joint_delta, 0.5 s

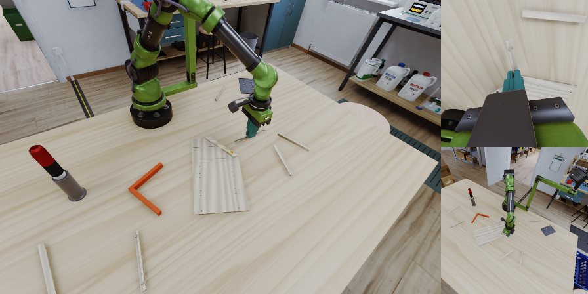R joints -16 30 19 99 -28 63 -61, 375 222 92, 0 1 -100, 99 -11 0, 3. Camera 703 -203 584, -50 44 -74, 59 80 8

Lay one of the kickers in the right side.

R617474450557545449495497
